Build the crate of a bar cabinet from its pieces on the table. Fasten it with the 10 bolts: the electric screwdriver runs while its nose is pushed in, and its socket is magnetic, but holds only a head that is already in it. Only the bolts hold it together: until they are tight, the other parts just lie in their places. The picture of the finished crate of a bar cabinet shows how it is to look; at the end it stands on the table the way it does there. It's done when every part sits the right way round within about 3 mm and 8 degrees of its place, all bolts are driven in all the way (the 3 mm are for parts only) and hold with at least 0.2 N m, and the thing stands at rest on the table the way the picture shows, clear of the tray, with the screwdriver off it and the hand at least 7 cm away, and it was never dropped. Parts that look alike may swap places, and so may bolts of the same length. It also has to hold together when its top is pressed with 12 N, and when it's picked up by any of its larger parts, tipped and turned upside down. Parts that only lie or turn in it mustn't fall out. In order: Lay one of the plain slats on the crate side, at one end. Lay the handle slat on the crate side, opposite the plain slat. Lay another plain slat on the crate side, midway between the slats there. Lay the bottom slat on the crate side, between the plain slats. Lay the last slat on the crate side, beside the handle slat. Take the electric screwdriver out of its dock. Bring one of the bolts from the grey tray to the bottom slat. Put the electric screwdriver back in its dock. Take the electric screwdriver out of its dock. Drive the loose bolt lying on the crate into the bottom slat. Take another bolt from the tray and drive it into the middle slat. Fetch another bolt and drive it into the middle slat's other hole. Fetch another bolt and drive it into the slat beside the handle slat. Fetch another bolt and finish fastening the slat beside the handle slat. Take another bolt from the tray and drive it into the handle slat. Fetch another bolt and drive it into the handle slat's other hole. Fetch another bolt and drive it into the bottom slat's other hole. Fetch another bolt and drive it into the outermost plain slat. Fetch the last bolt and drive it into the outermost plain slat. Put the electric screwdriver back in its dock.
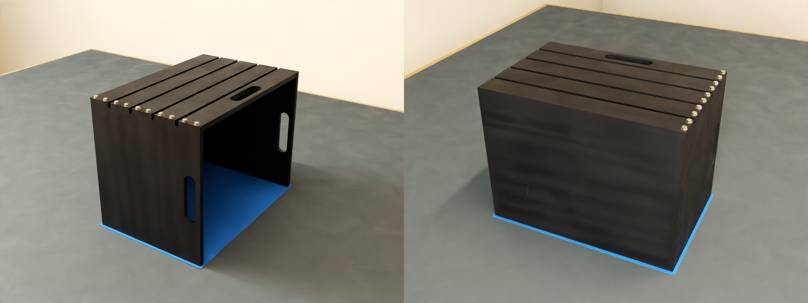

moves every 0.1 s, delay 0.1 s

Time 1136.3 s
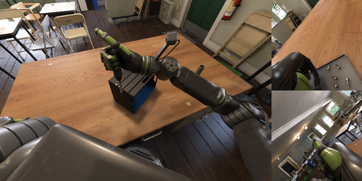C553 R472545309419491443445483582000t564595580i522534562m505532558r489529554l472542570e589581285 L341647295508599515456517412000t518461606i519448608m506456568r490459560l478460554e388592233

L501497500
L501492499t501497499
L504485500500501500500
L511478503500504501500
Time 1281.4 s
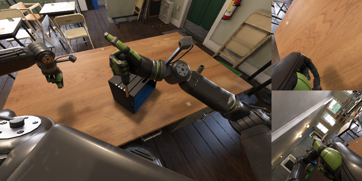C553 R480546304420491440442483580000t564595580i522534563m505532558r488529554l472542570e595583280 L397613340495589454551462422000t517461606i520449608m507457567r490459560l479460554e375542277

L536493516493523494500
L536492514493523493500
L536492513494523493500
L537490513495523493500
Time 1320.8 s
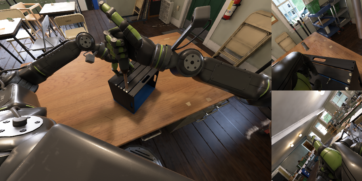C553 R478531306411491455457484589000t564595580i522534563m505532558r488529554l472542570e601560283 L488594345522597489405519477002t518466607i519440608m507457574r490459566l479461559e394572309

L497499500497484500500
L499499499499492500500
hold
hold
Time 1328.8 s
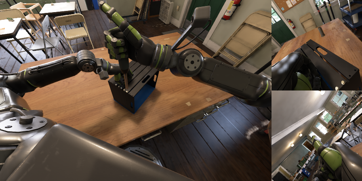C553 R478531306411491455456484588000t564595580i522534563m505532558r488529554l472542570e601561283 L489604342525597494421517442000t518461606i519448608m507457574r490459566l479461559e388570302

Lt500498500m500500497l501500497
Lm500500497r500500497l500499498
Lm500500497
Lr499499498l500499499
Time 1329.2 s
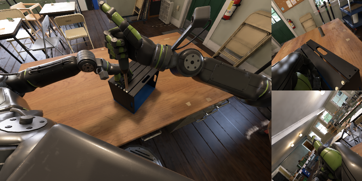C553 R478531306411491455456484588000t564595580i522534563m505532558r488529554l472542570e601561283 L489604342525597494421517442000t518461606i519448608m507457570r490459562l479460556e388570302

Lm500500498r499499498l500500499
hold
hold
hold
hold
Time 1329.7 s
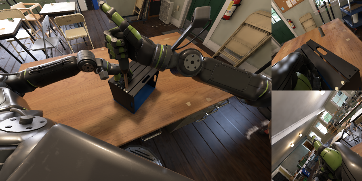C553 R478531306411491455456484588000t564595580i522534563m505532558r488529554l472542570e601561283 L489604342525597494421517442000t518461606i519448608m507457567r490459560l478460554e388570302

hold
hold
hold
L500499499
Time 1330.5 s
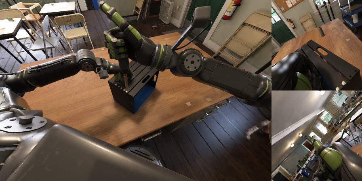C553 R478531306411491455456484589000t564595580i522534563m505532558r488529554l472542570e600561283 L489603342525597494421517442000t518461606i519448608m507457567r490459560l478460554e388569302

L500489498
hold
L501498499
hold
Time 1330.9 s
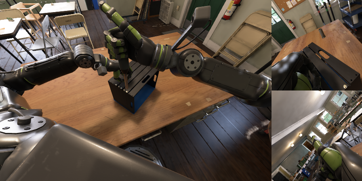C553 R478531306411491455456484588000t564595580i522534563m505532558r488529554l472542570e601560283 L489599341525597494421517442000t518461606i519448608m507457567r490459560l478460554e388568303

hold
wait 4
L501499499500502501500
L501499499499506501500
L502499499499512502500
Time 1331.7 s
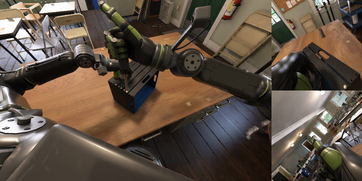C553 R478531306411491455456484588000t564595580i522534563m505532558r488529554l472542570e601560283 L489599342525597494420517442000t518461606i519448608m507457567r490459560l478460554e388569303

L503499499498517502500
L503499499497521503500
L503499499497523503500
L504499498498523503500
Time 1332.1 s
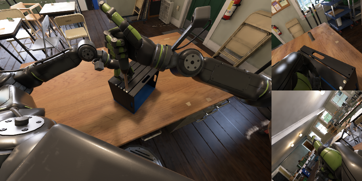C553 R478531306411491455456484589000t564595580i522534563m505532558r488529554l472542570e601560283 L490599341519597486408512462000t518461606i519448608m507457567r490459560l478460554e393572307

L504499498498523504500
L504500498497523504500e525505520
L504500498497523503500
L503500498497523503500
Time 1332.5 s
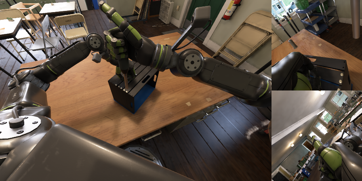C553 R478531306411491455456484589000t564595580i522534563m505532558r488529554l472542570e600561283 L491600341508597477400507495000t518461606i519448608m507457567r490459560l478460554e402576315

L503501498497523504500
L503501498497524504500
L504500498497523504500
L504500498498522504500
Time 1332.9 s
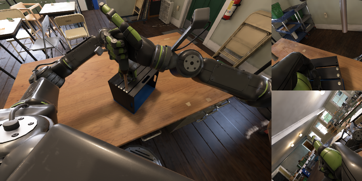C554 R478532306411491455456484588000t564595580i522534563m505532558r488529554l472542570e600561283 L491601340496596472403503525000t518461606i519448608m507457567r490459560l478460554e414577323

L504500498498521503500
L503500498498517502500t500497499e521496511
L502499497499511502500
L500498498500506502500
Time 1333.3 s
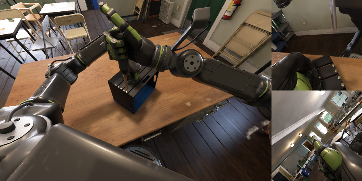C554 R478531306411491455456484588000t564595580i522534563m505532558r488529554l472542570e600560283 L492601340482594472417501556000t518461606i519448608m507457567r490459560l478460554e425576328

hold
L501500498500500500500
hold
hold
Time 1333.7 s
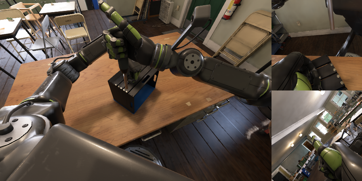C554 R478531306411491455456484588000t564595580i522534563m505532558r488529554l472542570e600560283 L492600340479594473420500561000t518461606i519448608m507457567r490459560l478460554e426575329

L500498499
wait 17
Lt500497498
hold
hold
L501500498
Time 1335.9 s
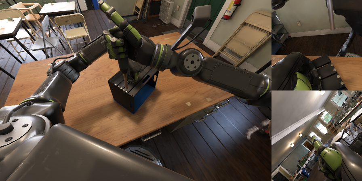C554 R478531306411491455456484588000t564595580i522534563m505532558r488529554l472542570e600560283 L492600340480594473420500560000t518461606i519448608m507457567r490459560l478460554e426575329

L501502499
L501504499
L500505498
L500505498
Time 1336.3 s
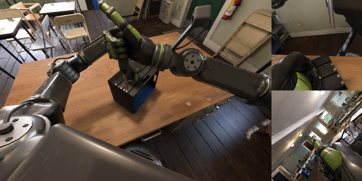C554 R478531306411491455456484588000t564595580i522534563m505532558r488529554l472542570e600560283 L492602340480594473420500560000t518461606i519448608m507457567r490459560l478460554e426576329

L500504499e500498500
L501502499
L501500499
hold
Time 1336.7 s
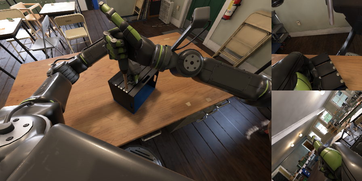C554 R478531306411491455456484589000t564595580i522534563m505532558r488529554l472542570e600560283 L492604340479594473420500560000t518461606i519448608m507457567r490459560l478460554e426576328

Li500502499
hold
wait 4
Lt500499499i500501499
Lt500501500i500499500
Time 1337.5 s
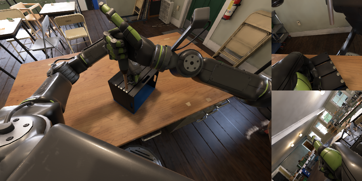C554 R478532306411491455456484588000t564595580i522534563m505532558r488529554l472542570e600561283 L492604340480594473420500560000t518461606i519448608m507457567r490459560l478460554e426577328

Lt500503500i500497500
Lt500505501i499495500
Lt500504500i499493500m500500502r500500502l500500502
Lm500501503r500502503l501501503
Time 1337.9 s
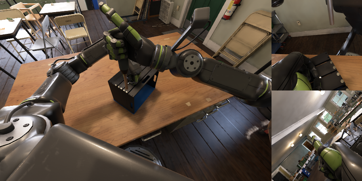C554 R478532306411491455456484588000t564595580i522534563m505532558r488529554l472542570e600561283 L492604340480594473420500560000t518462606i519446608m507457567r490459560l478460554e426577328

Lt500501500m500501504r500502503
Lm499501503r500501503l501501503
Lm499500502l500500502
Lm500500502r500500502
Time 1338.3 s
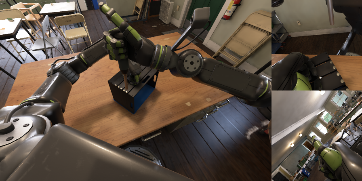C554 R478532306411491455456484588000t564595580i522534563m505532558r488529554l472542570e600561283 L492604340480594473420500560002t518466606i518440608m506458571r490460564l479461558e426577328

R501501502501502500500 Lm500499502r500499502l500500501
R500504508500504500500
R499509518500507499500 L500497499
R497513527500510499500 L500493499m500499501
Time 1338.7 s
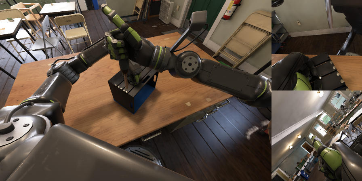C554 R478533308410490457459484590000t564595580i522534563m505532558r488529554l472542570e600561283 L492604340480594473420500560003t518466606i518440608m506457573r490460566l479461559e426577328

R496516533500512499500 L502488503499500498500
R496518535500513499500e491500506 L505484509497500495500e507492505
R497518533500512499500e491502506 L510483520495499490500e511488508
R498518528500511499500 L514484529493498486500
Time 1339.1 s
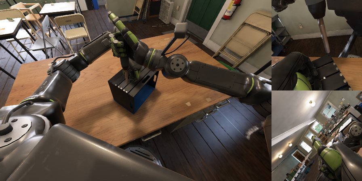C554 R476541324404491474476484596000t564595580i522534563m505532558r488529554l472542570e597560285 L493599343484594470420506560003t518466606i518440608m506456574r490460566l479461560e427575329

R499515521500509499500 L513488529493498486500
R499514515500506499500 L510492521494499489500
R499512510500504499500 L505496511497500493500
R499508506500503500500 L502498503
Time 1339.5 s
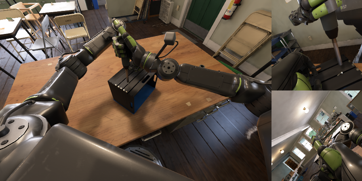C554 R475548333402492485486485598000t564595580i522534563m505532558r488529554l472542570e594561287 L499595354503592460422526557003t518466606i518440608m506456574r490460566l479461560e435572332

R500503503
R500500500500501499500
hold
hold
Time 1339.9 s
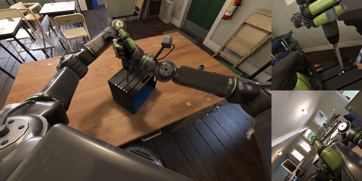C554 R475549335401492487489485598000t564595580i522534563m505532558r488529554l472542570e593563287 L499595354504592461422527557003t518466606i518440608m506456574r490460566l479461560e436572332

R501499498
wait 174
R501498499
R501499502
R500500505
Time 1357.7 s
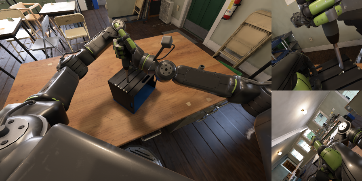C554 R475550336401492488489485598000t564595580i522534563m505532558r488529554l472542570e593562287 L499595354503592461422527557003t518466606i518440608m506456574r490460566l479461560e436572332

R500501508
R500502509
R500504505
R500505502
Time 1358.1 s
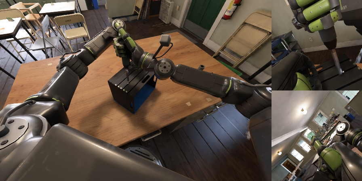C554 R474551339401492487489485598000t564595580i522534563m505532558r488529554l472542570e591566288 L499595354503592461422527557003t518466606i518440608m506456574r490460566l479461560e436572332

R500504500
R501502499
R501501498
hold
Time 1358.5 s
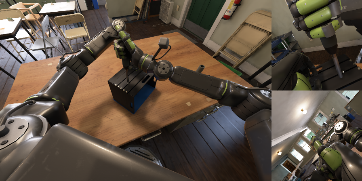C554 R474553340401492487489485598000t564595580i522534563m505532558r488529554l472542570e590569287 L499595354503592461422527557003t518466606i518440608m506456574r490460566l479461560e436572332

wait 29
R501499498
hold
R502499498
hold
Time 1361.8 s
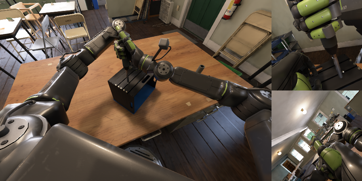C554 R474554340401492487489485598000t564595580i522534563m505532558r488529554l472542570e591569287 L499595354503592461422527557003t518466606i518440608m506456574r490460566l479461560e436572332

R502499498
R503498497
hold
hold
